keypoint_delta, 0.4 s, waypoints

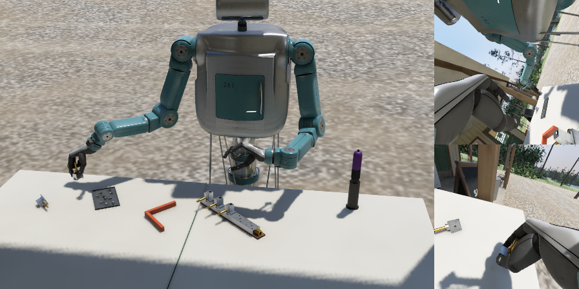R -609 1028 1878, -15 90 -40, -90 4 43, 7, tips 16 32 124, 16 61 125, 7 45 63. L 30 902 1726, -85 52 -11, 51 72 -47, 24, tips 15 -20 124, 16 -74 125, 7 -43 74. Base. Camera 1841, -1 43 90, 100 2 0

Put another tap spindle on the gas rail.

R589480477573485488581491465t502510497i501489497m500500500 L490507498503504497498498502t500500500i500500500m500500500 B500500500
